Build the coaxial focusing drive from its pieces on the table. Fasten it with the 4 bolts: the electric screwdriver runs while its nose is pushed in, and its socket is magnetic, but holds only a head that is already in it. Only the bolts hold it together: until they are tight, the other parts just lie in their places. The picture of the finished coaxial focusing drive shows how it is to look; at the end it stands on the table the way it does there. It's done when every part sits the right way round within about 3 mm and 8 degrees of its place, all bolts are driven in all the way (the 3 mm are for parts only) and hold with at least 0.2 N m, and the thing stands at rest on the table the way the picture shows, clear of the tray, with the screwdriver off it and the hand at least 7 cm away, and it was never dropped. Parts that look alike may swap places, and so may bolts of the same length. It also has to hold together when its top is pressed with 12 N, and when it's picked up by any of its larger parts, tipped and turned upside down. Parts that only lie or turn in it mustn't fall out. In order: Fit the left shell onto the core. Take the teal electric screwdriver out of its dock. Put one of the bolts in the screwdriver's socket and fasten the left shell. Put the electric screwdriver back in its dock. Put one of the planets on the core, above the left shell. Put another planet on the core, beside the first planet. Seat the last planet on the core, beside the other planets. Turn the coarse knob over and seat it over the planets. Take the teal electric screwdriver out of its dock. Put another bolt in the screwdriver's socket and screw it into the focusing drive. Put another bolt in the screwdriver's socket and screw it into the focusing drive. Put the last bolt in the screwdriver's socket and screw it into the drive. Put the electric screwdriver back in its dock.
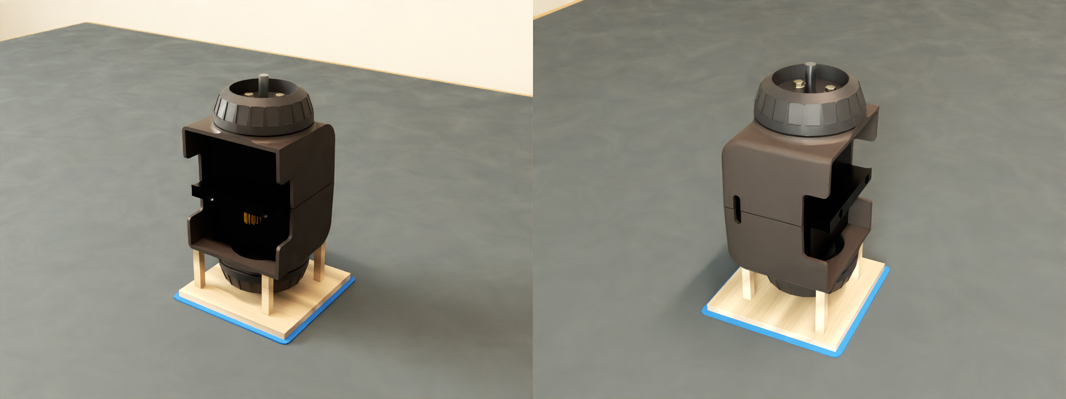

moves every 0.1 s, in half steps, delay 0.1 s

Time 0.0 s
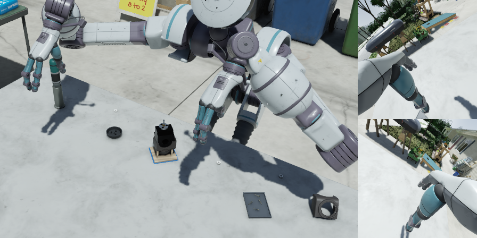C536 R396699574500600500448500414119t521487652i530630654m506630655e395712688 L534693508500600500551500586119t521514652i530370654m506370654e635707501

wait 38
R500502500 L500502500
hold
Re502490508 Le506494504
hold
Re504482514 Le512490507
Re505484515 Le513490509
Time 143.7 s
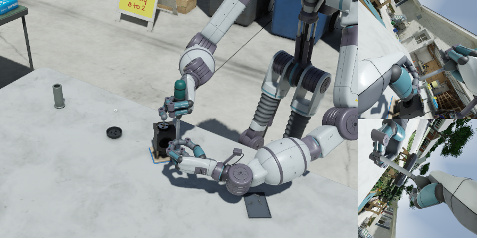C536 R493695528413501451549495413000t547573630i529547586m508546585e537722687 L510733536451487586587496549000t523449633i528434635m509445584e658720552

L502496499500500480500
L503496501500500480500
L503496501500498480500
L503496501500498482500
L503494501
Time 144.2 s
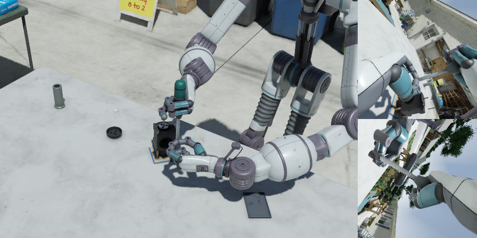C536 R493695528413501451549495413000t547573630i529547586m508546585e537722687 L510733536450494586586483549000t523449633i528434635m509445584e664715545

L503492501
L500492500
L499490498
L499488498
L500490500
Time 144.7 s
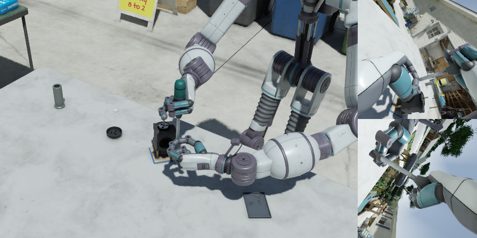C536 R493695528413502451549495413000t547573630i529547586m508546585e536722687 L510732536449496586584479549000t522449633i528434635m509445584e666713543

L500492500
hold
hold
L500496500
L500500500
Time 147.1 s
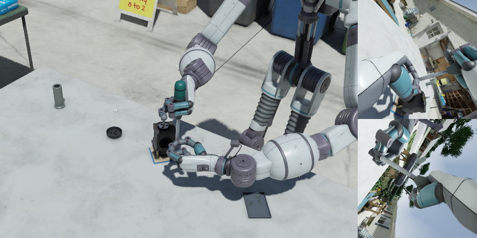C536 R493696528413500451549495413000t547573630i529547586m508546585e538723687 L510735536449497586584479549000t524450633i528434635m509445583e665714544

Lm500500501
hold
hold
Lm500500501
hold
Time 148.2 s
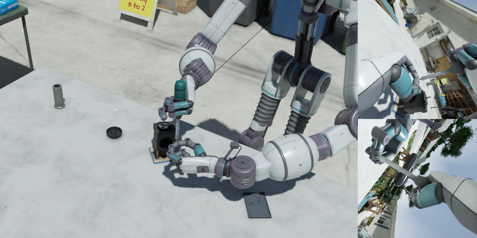C536 R493695528413500451549495413000t547573630i529547586m508546585e537722687 L510736536449497586584479549000t524450633i528434635m509446584e665713544

L500500500
Lt500501500i500499500
Lt500502500i500499500
Lt500505500i499496500m500500503
Lt500508500i499492500m500501504
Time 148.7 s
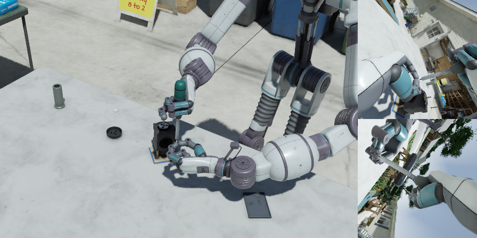C536 R493695528413500451549495413000t547573630i529546586m508546585e537722687 L510736536449497586584479549000t524451634i528432635m509445585e664713544

Lt501510500i499490500m500501505
Ri501510485m500508490 Lm500501504
Lm500499504
hold
hold
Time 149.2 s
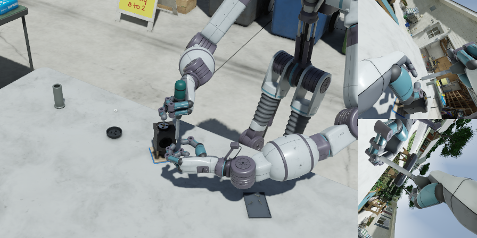C536 R493695528413500451549495413000t547573630i529547586m508546585e537722687 L510736536449497586584479549008t525462634i526422635m509446592e664713544

hold
hold
hold
Rm501508489
hold
hold
Rm500508489
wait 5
Ri501510484
hold
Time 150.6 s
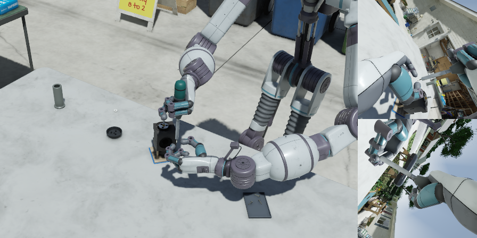C536 R493695528413500451549495413000t547573630i529547586m508546585e537722687 L510736536449497586584479549008t525462634i526421635m509445592e664713544

hold
hold
hold
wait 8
Rm500507488
hold
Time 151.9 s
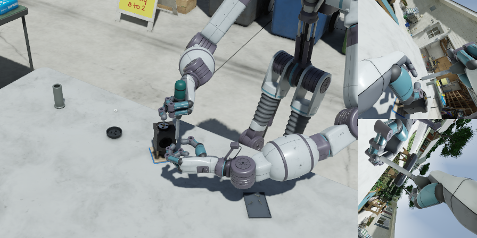C536 R493695528413500451549495413000t547573630i529546586m508546584e537722687 L510736536449497586584479549008t525462634i526421635m509445592e664713544

hold
Rm500508489
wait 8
Rm501508489
hold
hold
hold
hold
hold
hold
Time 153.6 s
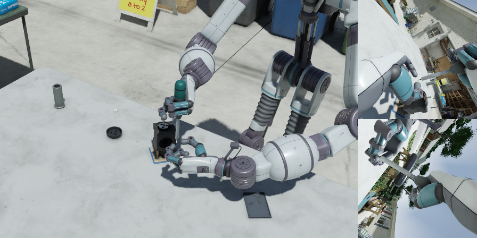C536 R493695528413500451549495413000t547573630i529546586m508546584e537722687 L510736536449497586584479549008t525462634i526421635m509445592e664713544

hold
hold
Rm500508490
hold
hold
hold
hold
Rm500508489
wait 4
R501482502 L509506487
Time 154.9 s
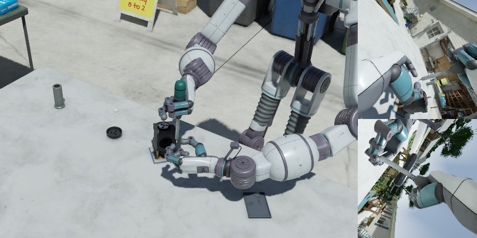C536 R493695528413500451549495413000t547573630i529547586m508546585e537722687 L510736536449497586584479549008t525462634i526421635m509445592e664713544

R501458502 L519512469
R495454527501502497500i502510485 L531522468501500493500
R489474562501504497500 L538528482502502486500
R486500593501506497500 L536528516504502476500
R488506603502506499500 L525520554505502469500
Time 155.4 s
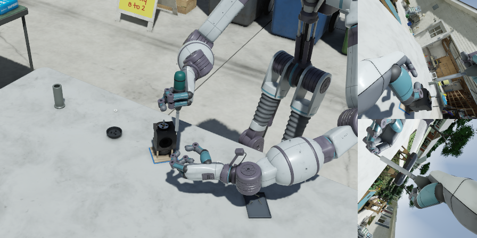C536 R492689534412501452548495413000t547573630i529547586m508546585e533720691 L516740531449498586583475549008t525462634i526421635m509445592e667712542

R486510603502506499500 L520512577505502464500e546446448
R481516601501508497500 L523516578505504463500
R481524591i501510485 L524518575506504462500
R486530579500506500500 L522518576507502464500
R492536554 L520514577507502464500
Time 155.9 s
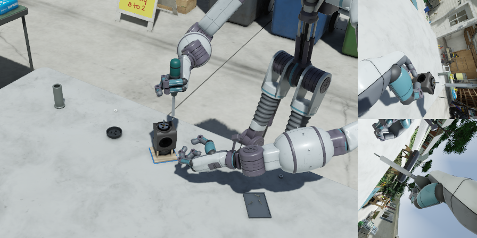C536 R489693559410502456544495410000t547573630i529547586m508546585e535722715 L522746548452508587573448545009t525462634i526421635m509445593e677700530

R497542526 L518512577505504463500
R496536506 L518514577505504463500e472432454
R496530497501502497500 L520520577506504462500
R497516499 L523520578506504462500
R500504500 L524518579505504463500
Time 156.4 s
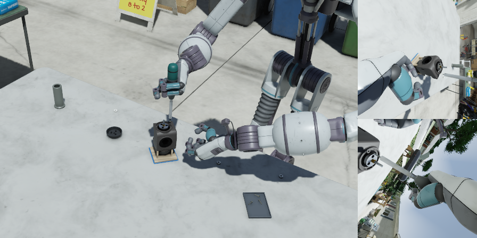C536 R487702566409501458542496410000t547573630i529547586m508546585e542725722 L527750567457518589553425541009t525462634i526421635m509445593e674684519

L523516582505504463500
L521516583507504464500
L515514570507504468500e456492496
L509512553503504474500
L504506531501504484500
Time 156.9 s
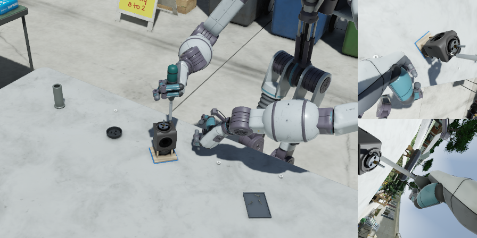C536 R487702566409501458542496409000t547573630i529547586m508546585e543725722 L534755587465524591528411535009t525462634i526421635m509445593e665680517

hold
hold
L500498500
hold
hold
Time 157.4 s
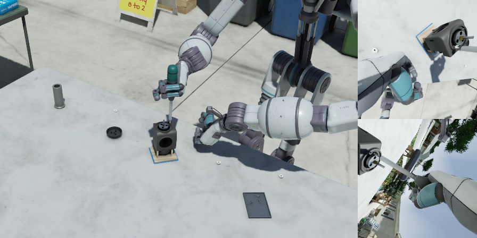C536 R487702566409501458542496409000t547573630i529547586m508546585e543725722 L534756591468526591522409534009t525462634i526421635m509445593e661680517

hold
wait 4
Ri501510484
hold
hold
hold
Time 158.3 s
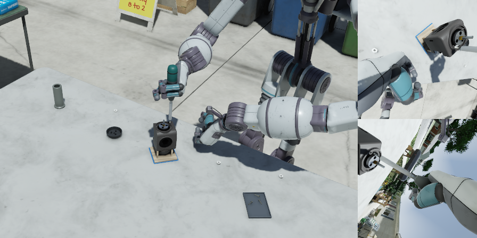C536 R487702566409501458542496409000t547573630i529547586m508546585e543725722 L534756591469526591522409534009t525462634i526421635m509445593e661680517

hold
hold
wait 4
Rm501508489
hold
hold
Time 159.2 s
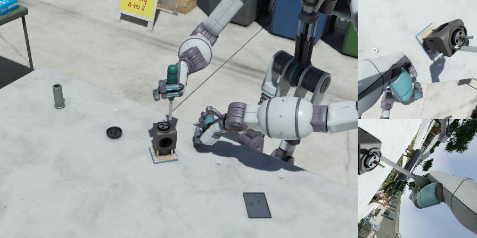C536 R487702566409501458542496409000t547573630i529547586m508546585e543725722 L534756591469526591522409534009t525462634i526421635m509445593e661680517

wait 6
Rm500508489
hold
hold
hold
hold
hold
Ri501510485
hold
Rm500507488
hold
hold
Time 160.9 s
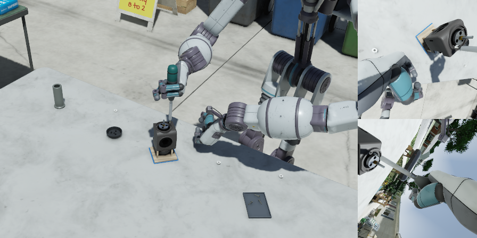C536 R487702566409501458542496409000t547573630i529547586m508546584e543725722 L534756591469526591522409534009t525462634i526421635m509445593e661680517

Rm500508489
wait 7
R500500500
R500504500
R497506499
R497506499
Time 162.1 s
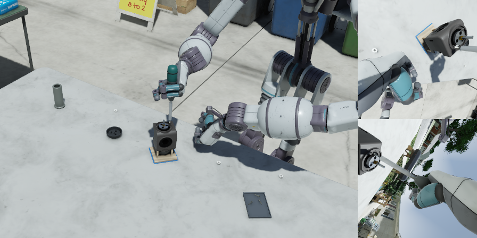C536 R487703566409501458542496409000t547573630i529546586m507546584e543726722 L534756591469526591522409534009t525462634i526421635m509445593e661680517

R498504501
hold
R501502502m501508490
R500502500
hold
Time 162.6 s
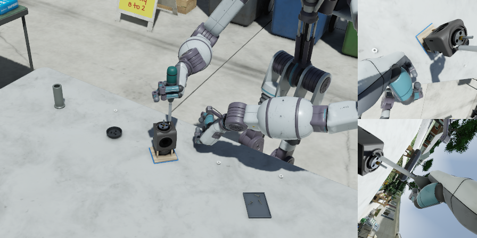C536 R486704566409501458542496409000t547573630i529547586m508546584e543726722 L534756591469526591522409534009t525462634i526421635m509445593e661680517

R500504500
hold
hold
R500496500m500508489
hold
